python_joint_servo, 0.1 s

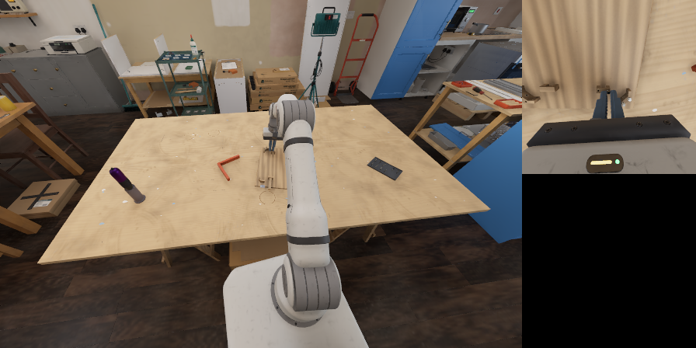R joints 11 54 66 5 61 -1, 728 -119 40, -1 8 -100, 22 97 8, 6. Torso joints 405. Base. Head -14 48. Camera 0 130 675, 65 -17 -74, -25 -97 0
arm.servo_j([0.201, 0.945, 1.161, 0.084, 1.063, -0.026])
arm.gripper.move(0.006)
torso.move(0.405)
base.move(0.000, 0.000, 0.000)
head.move(-0.252, 0.836)

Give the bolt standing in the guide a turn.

arm.servo_j([0.205, 0.950, 1.151, 0.094, 1.066, -0.034])
arm.gripper.move(0.000)
